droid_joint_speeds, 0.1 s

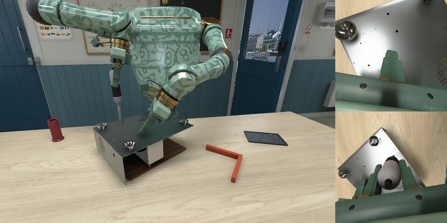R joints 106 51 -106 133 -136 110 -49, 371 -232 259, 13 -21 -97, -99 -12 -10, 31. L joints 66 -3 -75 52 104 -69 148, 510 -139 123, -6 -60 -80, -100 8 1, 0. Torso joints 362. Base. Camera 980 -120 364, -93 13 -35, 14 99 -1

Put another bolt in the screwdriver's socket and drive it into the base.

[0.00, 0.00, 0.00, 0.00, 0.00, 0.00, 0.00, 0.81, 0.00, 0.00, 0.00, 0.00, 0.00, 0.00, 0.00, 1.00, 0.000, 0.000, 0.000, 0.00]
